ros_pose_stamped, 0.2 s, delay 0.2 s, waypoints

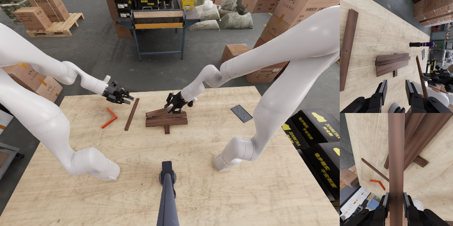R 353 -31 213, 6 63 -78, -84 -39 -37, 27. L 423 212 228, 0 -73 -69, 3 -69 73, 38. Camera -89 -5 814, 56 -4 -83, -7 -100 0
right_pose: {position: {x: 0.3531, y: -0.0305, z: 0.2126}, orientation: {x: -0.822, y: 0.462, z: 0.137, w: 0.304}}
right_gripper: {position: 0.0274}
left_pose: {position: {x: 0.4234, y: 0.2118, z: 0.2275}, orientation: {x: 0.919, y: 0.015, z: -0.007, w: 0.395}}
left_gripper: {position: 0.0381}

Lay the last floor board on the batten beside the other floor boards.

right_pose: {position: {x: 0.3444, y: -0.0266, z: 0.1908}, orientation: {x: -0.813, y: 0.523, z: 0.110, w: 0.233}}
right_gripper: {position: 0.0180}
left_pose: {position: {x: 0.4367, y: 0.2356, z: 0.2096}, orientation: {x: 0.951, y: -0.010, z: 0.003, w: 0.308}}
